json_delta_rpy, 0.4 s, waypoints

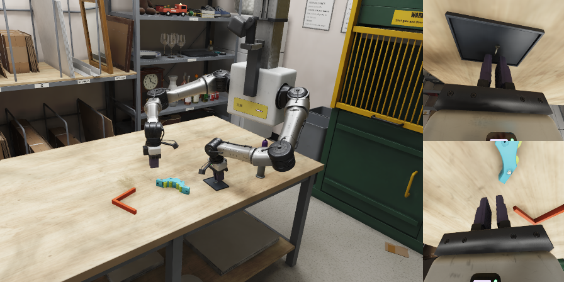R 595 -173 103, -2 1 -100, 54 84 0, 13. L 362 39 29, -22 7 -97, -29 -96 0, 11. Base. Camera 1541 885 834, -73 -56 -39, -63 77 7

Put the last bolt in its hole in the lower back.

{"right": {"grip": 0.15}, "left": {"position": {"x": -1.2, "y": -1.2, "z": -10.9}}, "base": {"forward": 0.0, "left": -0.1, "turn_left": 0.0}}
